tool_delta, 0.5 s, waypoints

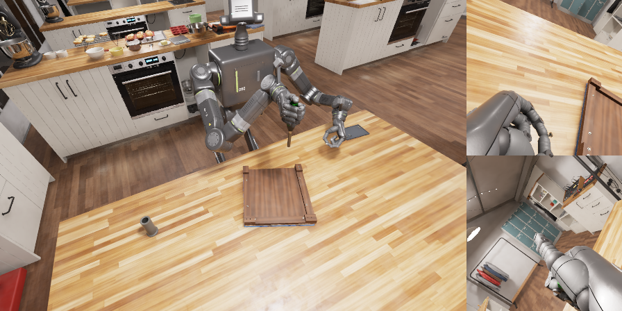R 215 392 586, 81 1 -59, -59 0 -81, 0, tips 65 95 80, 22 44 73, 5 43 73, -11 41 73, -29 45 75. L 387 729 801, -76 54 -34, -55 -27 79, 0, tips 18 -40 106, 19 -53 107, 6 -45 63, -10 -43 56, -22 -42 51. Base. Camera 850, -5 69 72, 100 7 0

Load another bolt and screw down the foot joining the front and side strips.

R503503501499499500500t498500500i500500497m500501497r500500497l500500499 L632497622462547528500t501495497i501505497m500500501r500500500l500500501 B500500500
